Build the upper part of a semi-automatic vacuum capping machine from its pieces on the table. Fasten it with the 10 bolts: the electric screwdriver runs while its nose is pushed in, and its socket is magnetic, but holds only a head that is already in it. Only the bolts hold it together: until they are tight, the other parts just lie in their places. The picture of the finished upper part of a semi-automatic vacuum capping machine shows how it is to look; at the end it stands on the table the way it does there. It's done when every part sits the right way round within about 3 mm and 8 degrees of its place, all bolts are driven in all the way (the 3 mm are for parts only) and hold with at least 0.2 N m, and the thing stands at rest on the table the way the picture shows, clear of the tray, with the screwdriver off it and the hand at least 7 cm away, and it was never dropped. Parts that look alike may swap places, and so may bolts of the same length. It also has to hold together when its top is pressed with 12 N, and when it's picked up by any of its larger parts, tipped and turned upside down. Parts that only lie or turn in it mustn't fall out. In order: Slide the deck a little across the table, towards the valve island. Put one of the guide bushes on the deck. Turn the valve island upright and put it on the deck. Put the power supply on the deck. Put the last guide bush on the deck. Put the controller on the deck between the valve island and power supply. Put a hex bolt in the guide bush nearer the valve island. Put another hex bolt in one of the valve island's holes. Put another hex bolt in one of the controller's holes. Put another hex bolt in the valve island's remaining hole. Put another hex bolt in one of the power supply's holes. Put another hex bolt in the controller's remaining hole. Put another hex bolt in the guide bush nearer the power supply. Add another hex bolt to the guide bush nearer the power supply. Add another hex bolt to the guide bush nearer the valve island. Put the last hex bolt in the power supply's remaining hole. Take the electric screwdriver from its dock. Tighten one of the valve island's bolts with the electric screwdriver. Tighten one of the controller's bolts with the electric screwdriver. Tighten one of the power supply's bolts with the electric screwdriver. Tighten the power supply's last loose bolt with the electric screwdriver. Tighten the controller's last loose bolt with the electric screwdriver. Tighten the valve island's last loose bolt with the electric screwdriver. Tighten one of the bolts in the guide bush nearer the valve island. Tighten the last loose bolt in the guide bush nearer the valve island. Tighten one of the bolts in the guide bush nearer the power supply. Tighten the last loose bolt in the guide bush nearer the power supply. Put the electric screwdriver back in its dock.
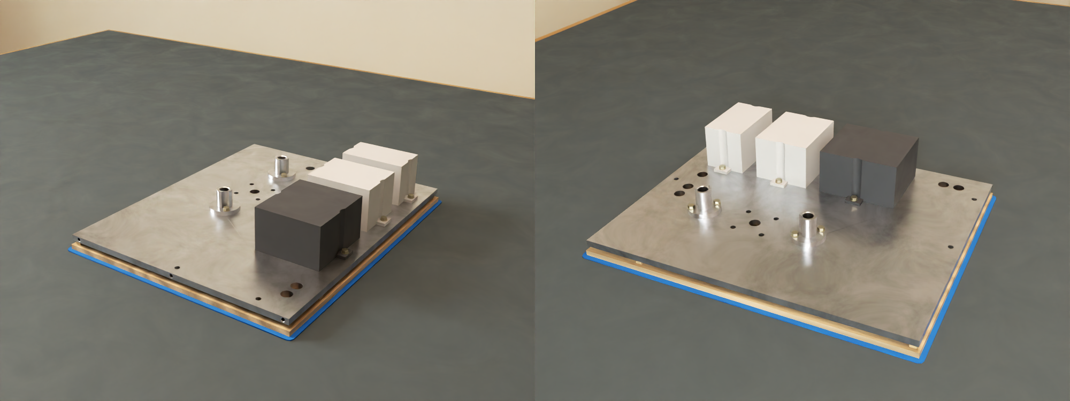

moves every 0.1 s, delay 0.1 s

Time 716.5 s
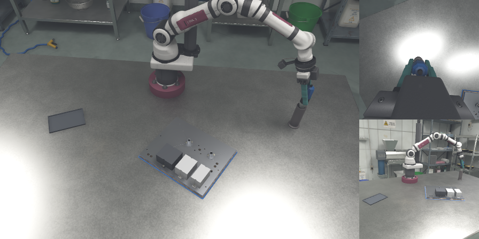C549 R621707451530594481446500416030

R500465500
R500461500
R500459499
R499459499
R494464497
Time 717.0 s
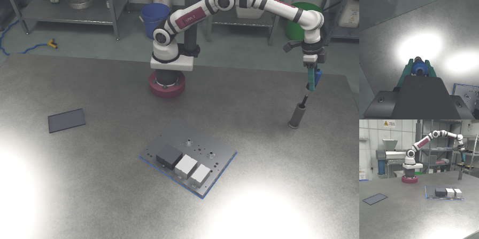C549 R620686451530594481446500416030

R486472494
R476483490500501499500
R467493486
R460500483
R455504481
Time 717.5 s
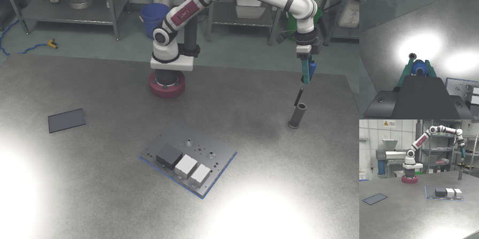C549 R606679445531593481446501416030

R452505480501501501500
R451505481
R451505481500501501500
R452504480500501501500
R452504480
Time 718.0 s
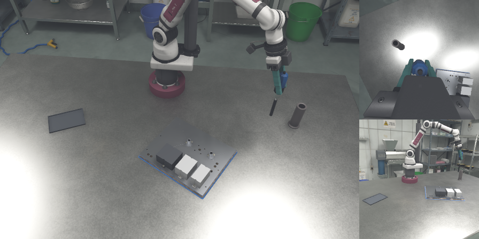C549 R580681434532593481445502417030

R452505480501501501500
R452505479
R452505479500501501500
R452506480500501501500
R451507480500501501500
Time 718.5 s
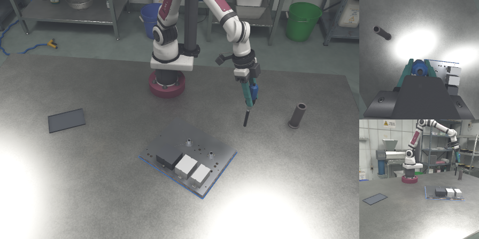C549 R552685421532593482444503417030

R451506480500501501500
R452505480
R452505479500501501500
R452506479
R452506480500501501500
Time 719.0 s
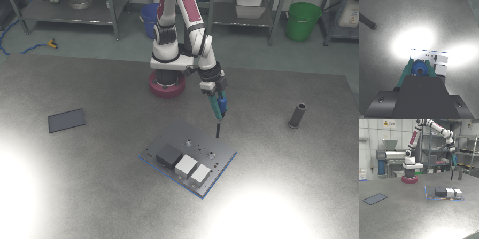C549 R528687411532593482443504418030

R452506480
R452506480500501500500
R451506479
R451506479500502501500
R451507479501502501500
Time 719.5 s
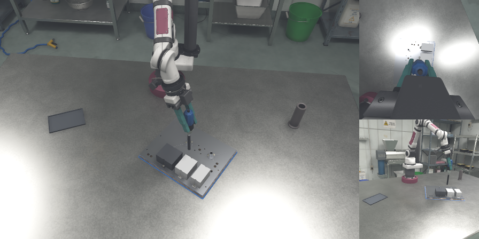C549 R502691400532593482442505419030

R454508481
R458509483
R467513487
R478517492
R488519496
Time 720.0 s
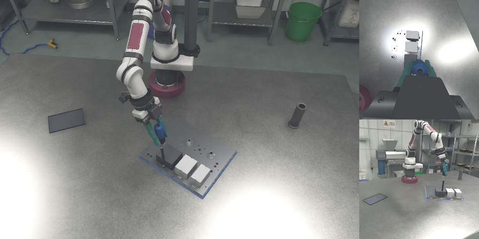C549 R483697392532593483441505419030

R496520499
R500517501
R501510502
R500505501
hold
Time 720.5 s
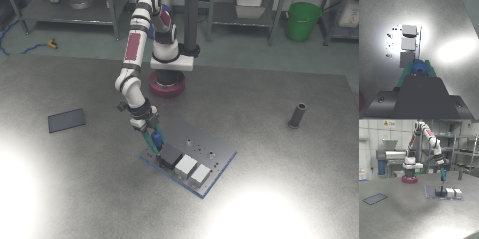C549 R482705392531593483441505419030

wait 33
R501499501
R502499502
R503499503500500499500
R504499504
R504500504501500499500
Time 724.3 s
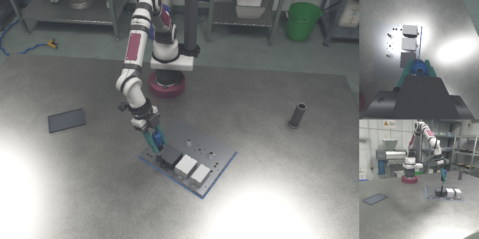C549 R483705393532593483441505419030

R503500504
R501501502
R500502501
R500502500
R500502500
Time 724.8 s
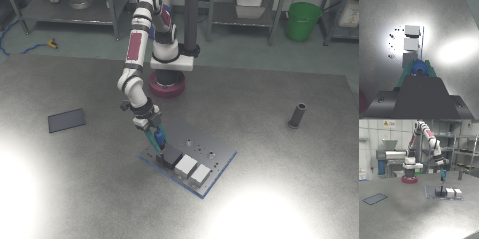C549 R484706395532593483441506419030

R500504500
R500505501
R500506500
R500507500
R500506501
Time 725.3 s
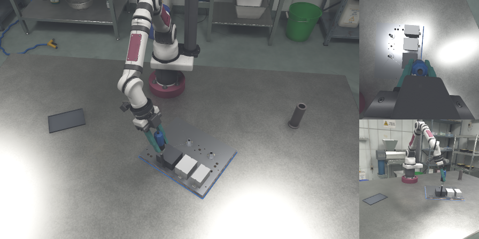C549 R484707394532593483441506419030

hold
hold
hold
hold
R501504501
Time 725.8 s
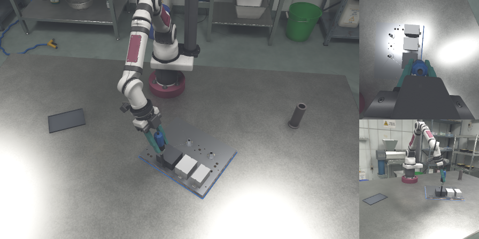C549 R484708395533593483441506419030

hold
hold
hold
R500504500
hold
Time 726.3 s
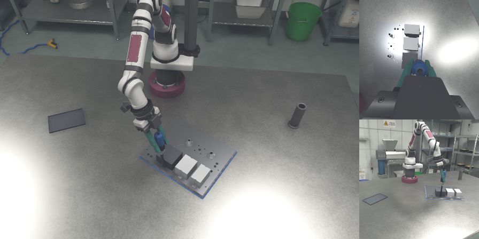C549 R484708395532593483441506419030

hold
R501504501
hold
hold
hold
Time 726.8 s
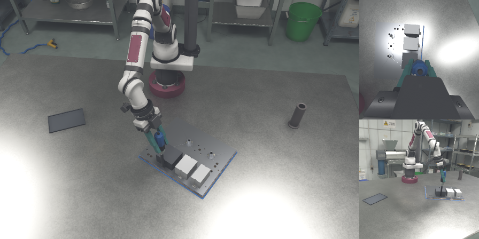C549 R484708395532593483441506419030

hold
R500504500
hold
hold
hold
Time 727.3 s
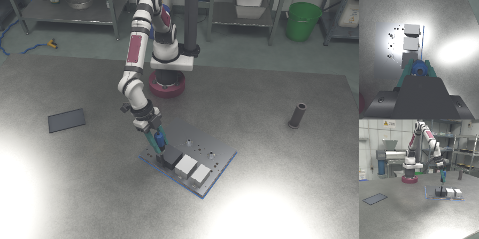C549 R484708395532593483441506419030

hold
hold
hold
R501504501
hold
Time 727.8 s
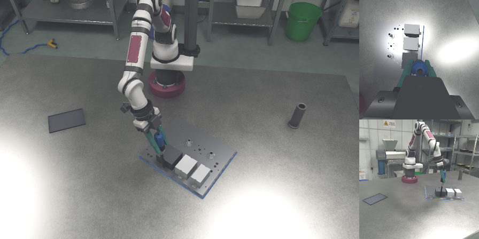C549 R484708395532593483441506419030

R500504501
hold
hold
hold
hold
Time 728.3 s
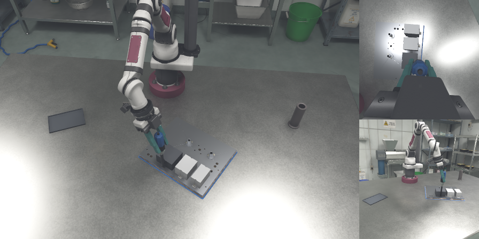C549 R484708395532593483441506419030

hold
hold
hold
hold
hold
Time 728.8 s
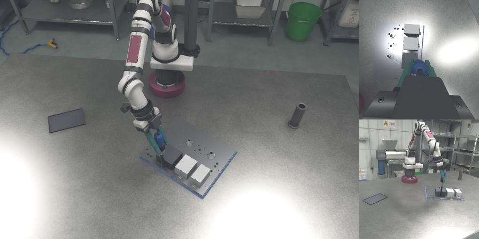C549 R484708395532593483441506419030

R501504501
hold
R500504500
hold
hold
